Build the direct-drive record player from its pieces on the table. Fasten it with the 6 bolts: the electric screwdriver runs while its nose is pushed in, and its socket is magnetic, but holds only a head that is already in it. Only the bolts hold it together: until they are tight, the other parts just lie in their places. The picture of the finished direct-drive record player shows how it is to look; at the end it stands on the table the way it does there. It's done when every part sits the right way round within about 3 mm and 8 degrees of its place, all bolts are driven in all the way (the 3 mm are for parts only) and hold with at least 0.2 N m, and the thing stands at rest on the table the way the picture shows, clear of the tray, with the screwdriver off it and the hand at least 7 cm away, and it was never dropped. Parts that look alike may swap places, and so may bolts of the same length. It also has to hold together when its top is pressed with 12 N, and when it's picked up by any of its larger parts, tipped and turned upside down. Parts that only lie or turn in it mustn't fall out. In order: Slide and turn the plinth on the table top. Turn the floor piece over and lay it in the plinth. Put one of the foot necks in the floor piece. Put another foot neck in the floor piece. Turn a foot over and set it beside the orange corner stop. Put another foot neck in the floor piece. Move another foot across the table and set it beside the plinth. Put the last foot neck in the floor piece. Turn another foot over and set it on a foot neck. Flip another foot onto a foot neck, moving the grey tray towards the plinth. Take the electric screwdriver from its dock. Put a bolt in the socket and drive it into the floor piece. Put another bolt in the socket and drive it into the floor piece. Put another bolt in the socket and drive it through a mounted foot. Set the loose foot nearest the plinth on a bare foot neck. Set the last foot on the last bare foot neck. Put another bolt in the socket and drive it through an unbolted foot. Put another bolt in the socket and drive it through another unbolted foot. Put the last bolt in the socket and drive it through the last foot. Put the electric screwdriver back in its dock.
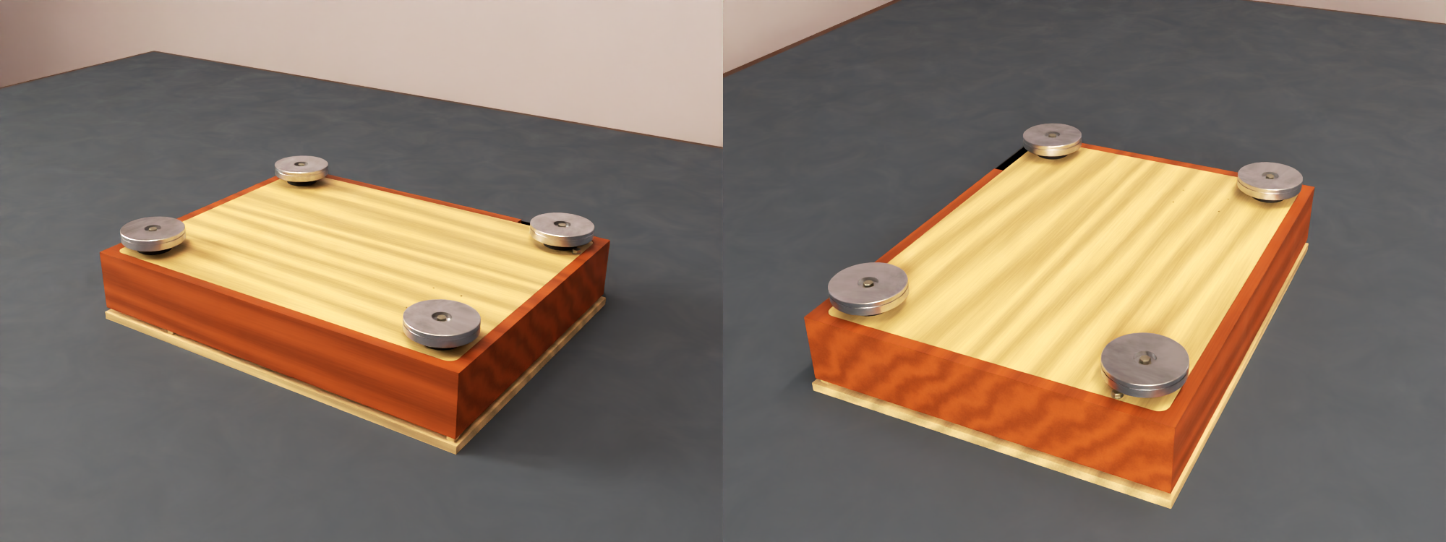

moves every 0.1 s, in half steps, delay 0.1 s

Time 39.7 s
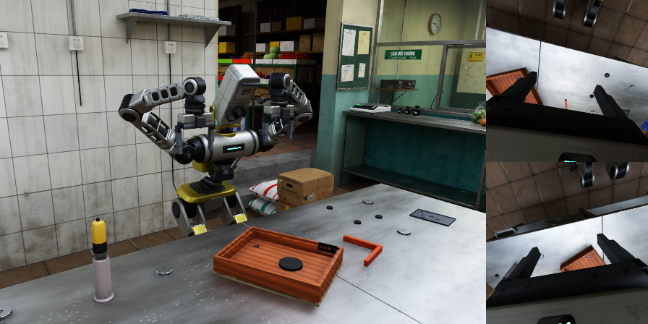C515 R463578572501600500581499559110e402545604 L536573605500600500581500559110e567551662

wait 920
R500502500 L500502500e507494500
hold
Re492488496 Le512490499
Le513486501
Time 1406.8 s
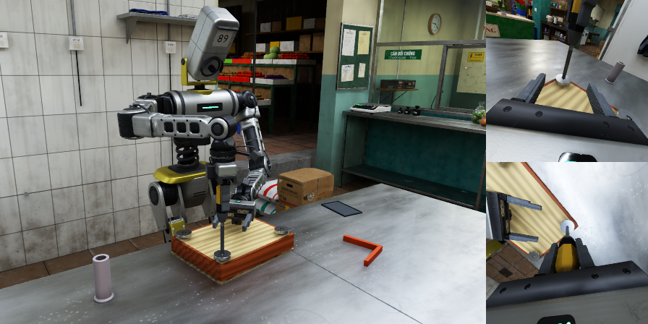C515 R491598493502600500525500403033e425546525 L494621513477514404403500523080e522609636

R499508498
hold
hold
R500508500
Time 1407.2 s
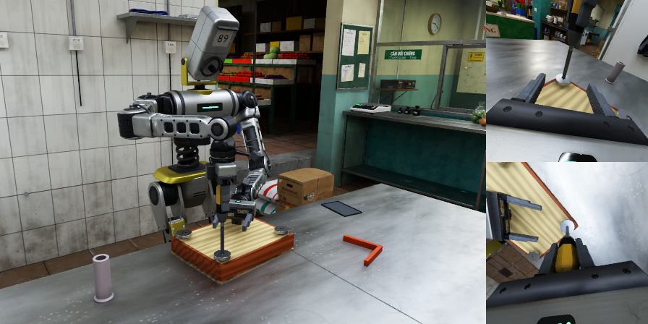C515 R491598493502600501525500403033e425547525 L494621513477514404403500523080e522609636

hold
hold
R500508500
hold
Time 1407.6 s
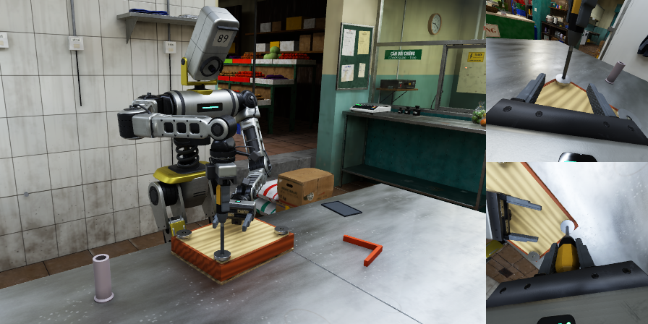C515 R491598493502600500525500403033e425547525 L494621513477514404403500523080e522609636

hold
R500508500
hold
hold
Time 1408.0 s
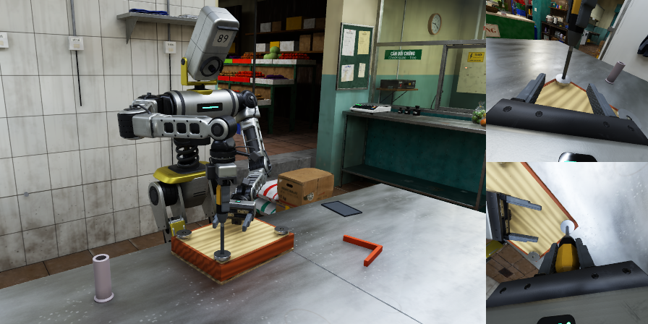C515 R491598493502600500525500403033e425547525 L494621513477514404403500523080e522609636

R498508501
hold
hold
R500508500
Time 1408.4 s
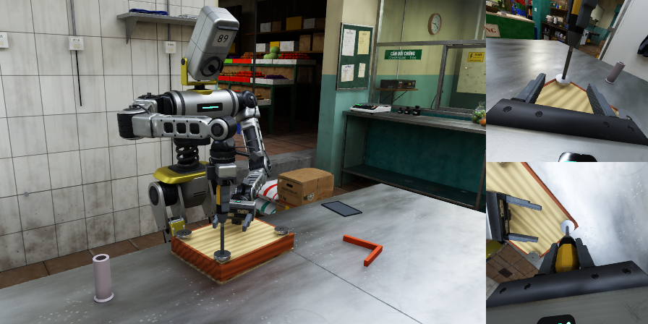C515 R491598494502600500525500403033e424547525 L494621513477514404403500523080e522609636

hold
R500508500
hold
R499508498
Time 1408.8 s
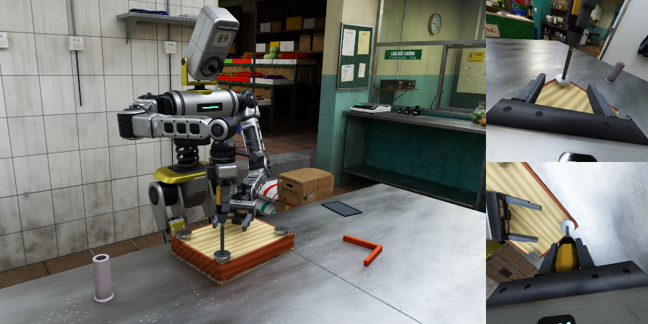C515 R491599494502600500525500403033e425547525 L494621513477514404403500523080e522609636

hold
hold
R500508500
hold
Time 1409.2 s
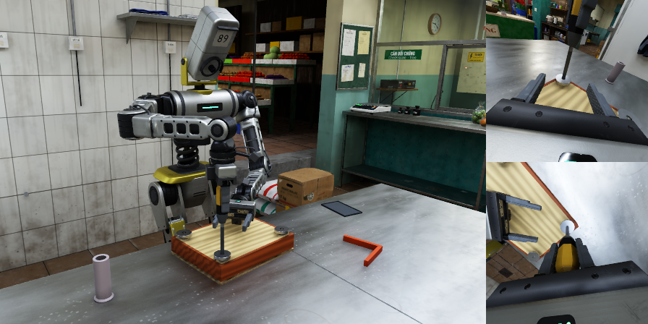C515 R491599493502600501525500403033e425547525 L494621513477514404403500523080e522609636

hold
R500510500
hold
R499508498
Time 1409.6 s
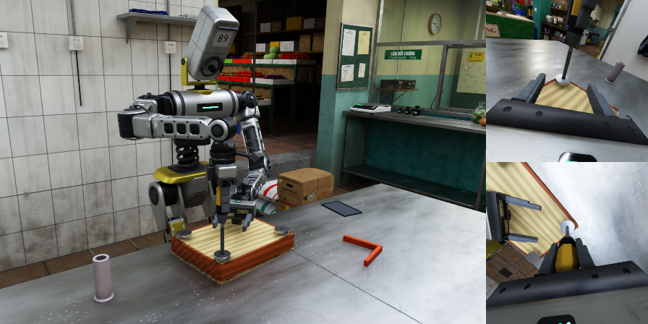C515 R491599493502600500525500403033e425547525 L494621513477514404403500523080e522609636

hold
R499508498500502500500
hold
R500508500
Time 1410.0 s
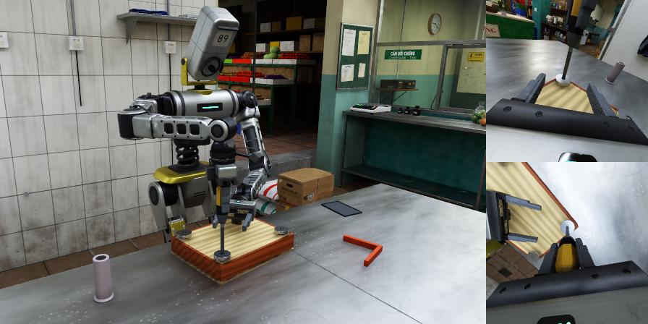C515 R491599493502600501525500403033e425547525 L494621513477514404403500523080e522609636

hold
hold
hold
hold
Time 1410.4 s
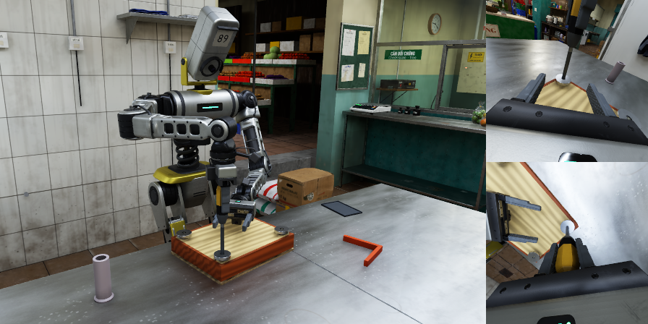C515 R491599493502600500525500403033e425547525 L494621513477514404403500523080e522609636

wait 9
R499506498
R500496500
R500484500
R500472500
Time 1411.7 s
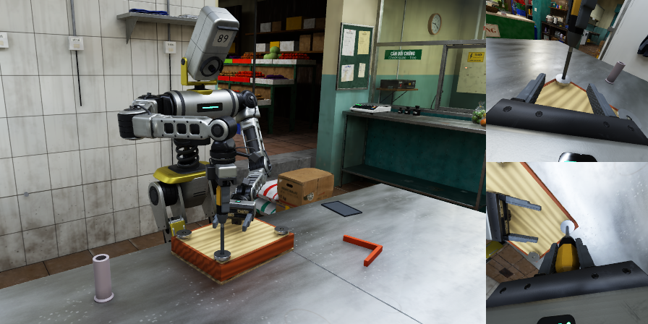C515 R491598493502600500525500403033e425547525 L494621513477514404403500523080e522609636

R502456499
R500456500
R499464498
R499480498
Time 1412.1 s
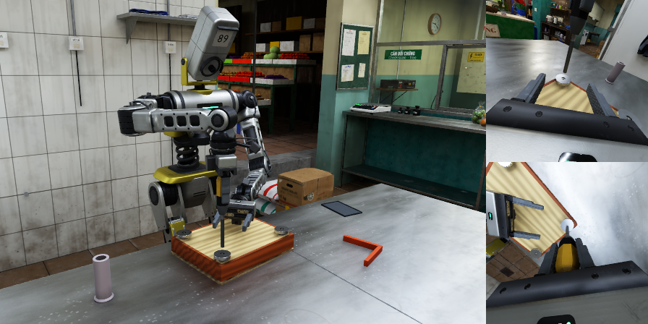C515 R491591493502600500525500403033e425543525 L494621513477514404403500523080e522609636

R500492500
hold
hold
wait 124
R500496500 L501498502e492504503
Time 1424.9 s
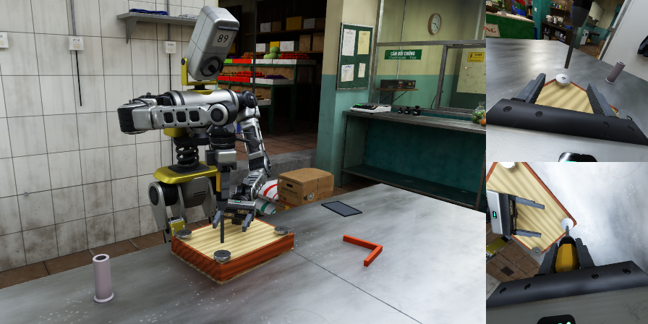C515 R490589493502600500525500403033e425543525 L494621513477514404403500523080e522609636

R489478498 L508478509
R474456493500502500500 L515454519504500499500
R447456483500504500500 L534458540518500495500
R423470472500508500500 L556476561535498491500
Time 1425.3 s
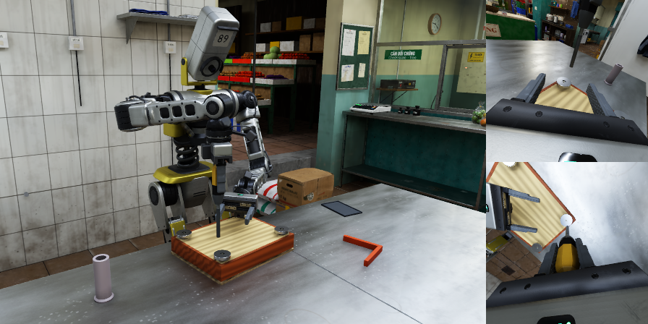C515 R485582491502600500523500403033e421540525 L498614517477520405403500523080e525611640

R408484468500510500500 L568492575542496491500
R406490472500510500500 L567498578542496491500
R404492473501510502500 L570500578540494492500
R403494471501508502500 L574500578539492493500
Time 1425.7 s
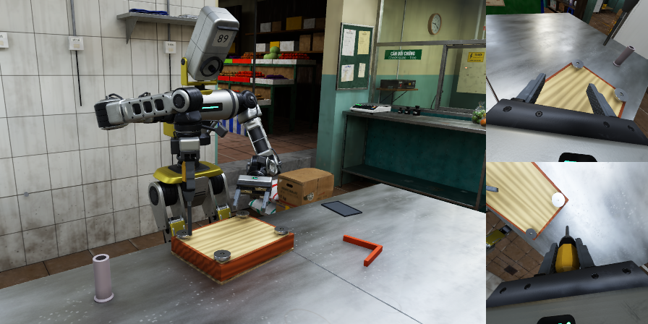C515 R464580485502600500516500401033e406540526 L513613534483549415402501520080e537609648

R405496470500510500500 L575500579535490495500
R405496470500510500500 L574498578533488495500
R407496469500510500500 L575498579531488496500
R408496468500510500500 L577500578528486498500
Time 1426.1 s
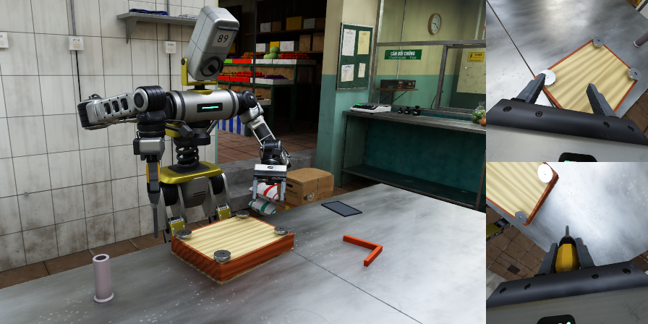C515 R443580478502600500509500400033e394541529 L529612551492569428401500512080e548604655

R406498467500510500500 L578500580526484499500
R406496467500510500500 L576498581523482499500
R407496469498508501500 L575496579521480498500
R411498471498508501500 L577498578517478500500
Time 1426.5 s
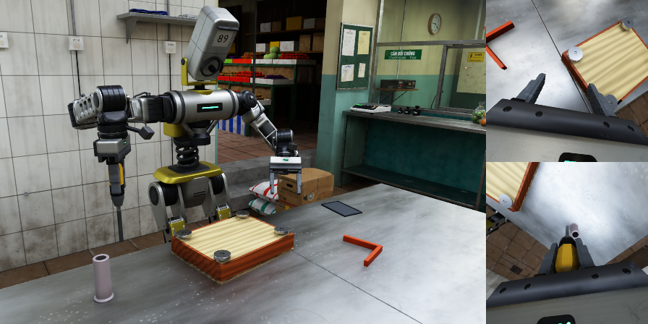C515 R423579471502600500502500400033e387541532 L545611569501580441400501499080e556599665

R429506478500508500500 L576496577516476502500
R451516485 L574494578514476503500
R476514492499502503500 L571494577509474503500
L569496574506474501500
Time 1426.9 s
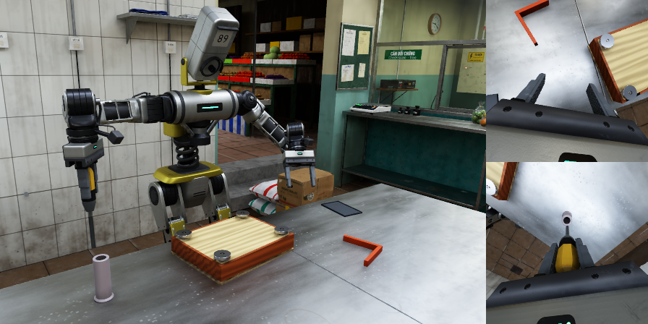C515 R411582467502600500498500400033e384542533 L561610586510586449402500480080e561594679

R501498502 L560496563504478499500
L547494548503482501500
L526496528500488500500
hold
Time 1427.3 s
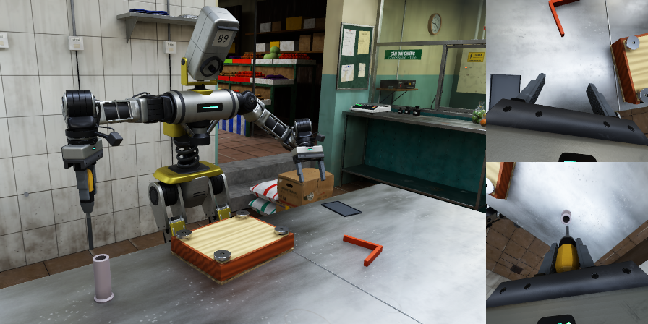C515 R411582467502600500497500400033e384542533 L571609596516586452406500467080e562589689

L501500502
hold
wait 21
R503502501
R519514499
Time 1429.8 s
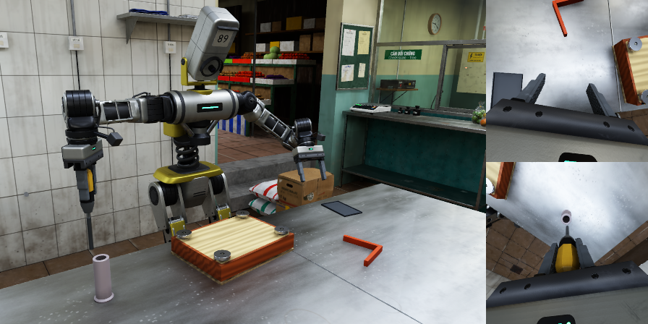C515 R411582467502600500497500400033e384542533 L572609597517586452406500467080e562589689

R533528499
R527542501
R511550502
R499554503
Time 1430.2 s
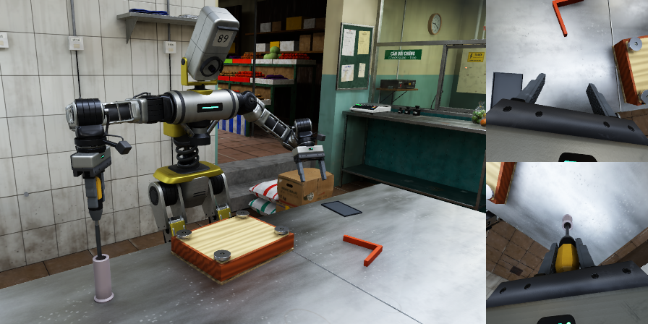C515 R416590467501600500498500400033e385544532 L572609597517586452406500467080e562589689

R498554501
R500554500e497508502
R500554500
R502548499
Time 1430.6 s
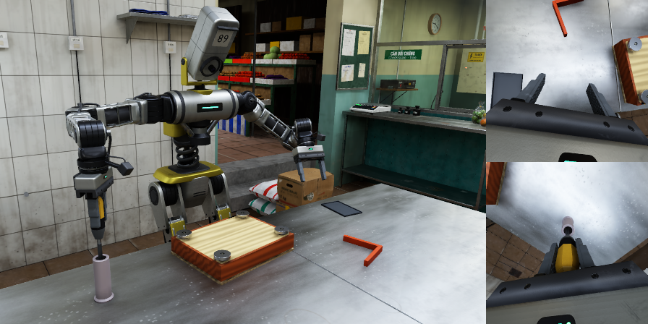C515 R416602467502600500497500400033e385547533 L572609597517586452406500467080e561589690

R502544499
R502532499
R500520500
R498514501
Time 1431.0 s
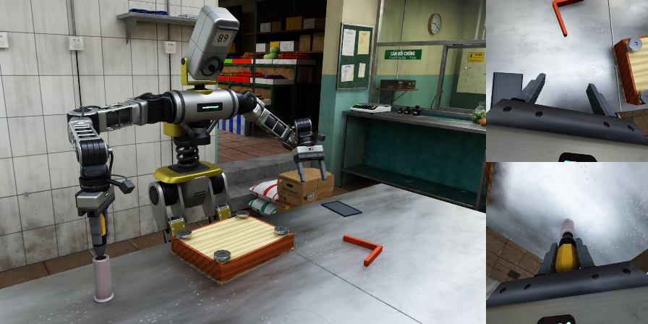C515 R417611467502600500497500400033e386549532 L572609597517586453406500467080e561589690

R499510498
R499508498
R500506500
hold
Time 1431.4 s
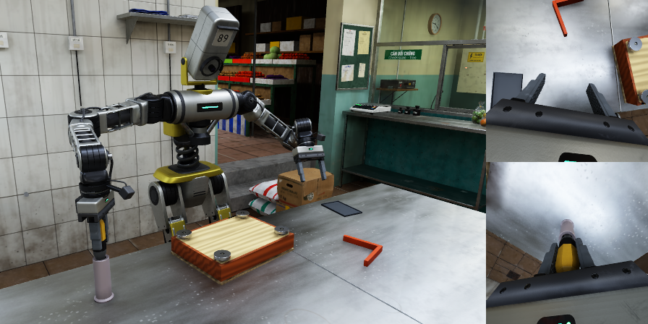C515 R416614467502600500497500400033e386550532 L572609597517586452406500467080e561589690

hold
R498500501500500500500
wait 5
R500500500
hold
hold
R498500501
hold
hold
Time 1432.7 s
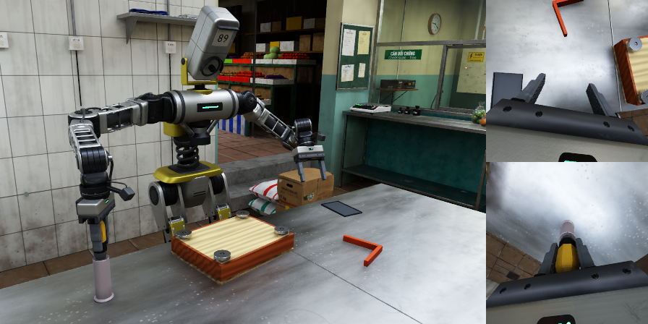C515 R417614467502600500497500400033e386550532 L572609597517586452406500467080e561589690

hold
hold
hold
R498502501
hold
R498502501
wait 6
R498504501500500500523
hold
hold
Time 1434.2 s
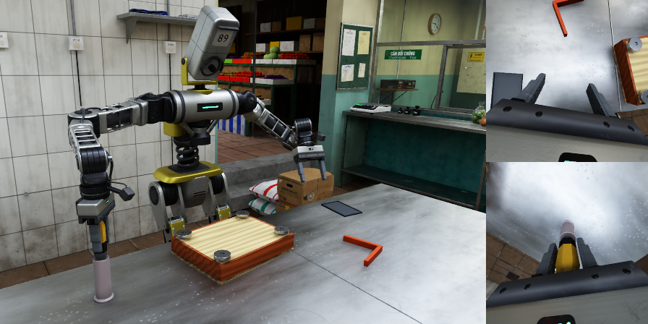C515 R416615467503600500497500400056e385550533 L572609597517586452406500467080e561589690

hold
R502496499
R500478500
R501454502
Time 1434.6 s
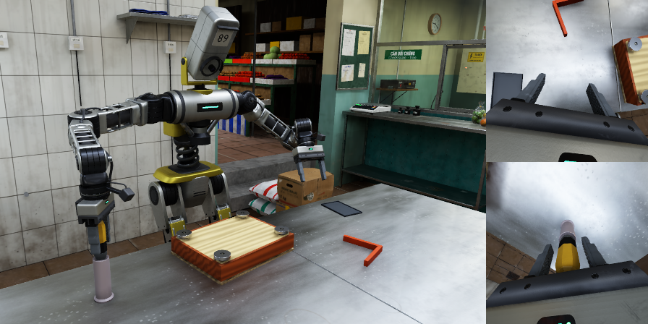C515 R416613467503600500497500400056e385550533 L572609597517586452406500467080e561589690

R500438500
R501434497
R499432498
R498432501
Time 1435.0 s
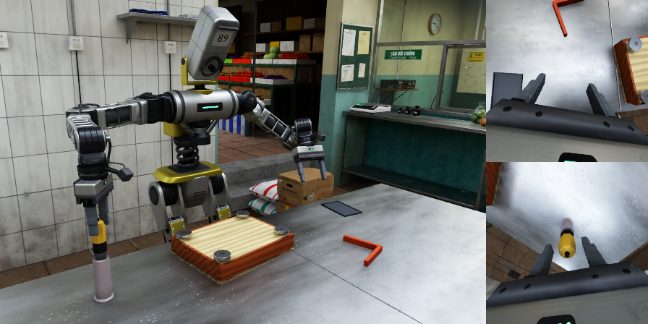C515 R416599467503600499497500400056e385546533 L572609597517586452406500467080e561589690

R499440503
R501454502
R503476501
R501492502
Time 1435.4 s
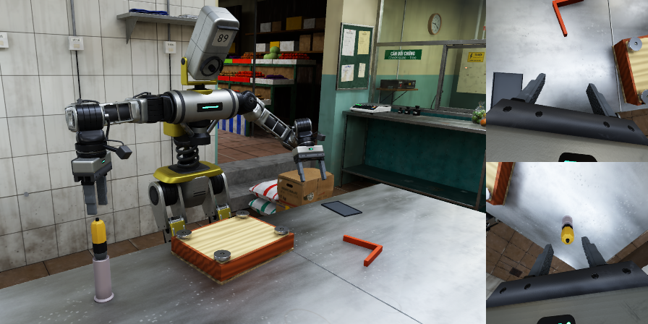C515 R416589467503600499497499400056e385544533 L572609597517586452406500467080e561589690

R500500500
hold
hold
hold
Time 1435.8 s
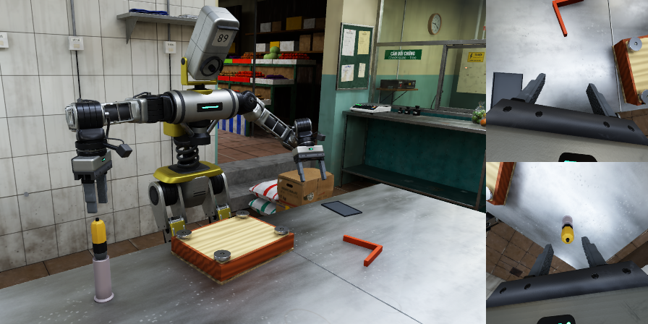C515 R416589467502600500497500400056e385544532 L572609597517586452406500467080e561589690

hold
hold
hold
hold
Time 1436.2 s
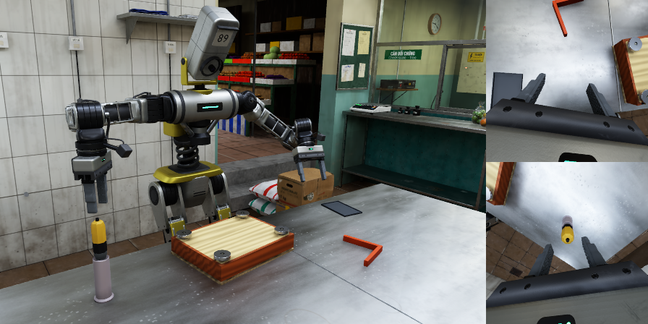C515 R416589467502600500497500400056e385544532 L572609597517586452406500467080e561589690

hold
hold
hold
hold
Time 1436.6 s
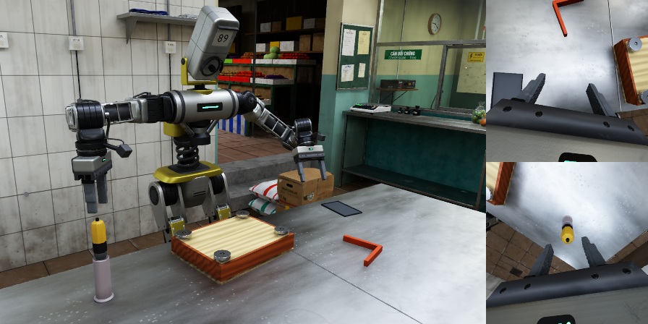C515 R416589467502600500497500400056e385544532 L572609597517586452406500467080e561589690

done
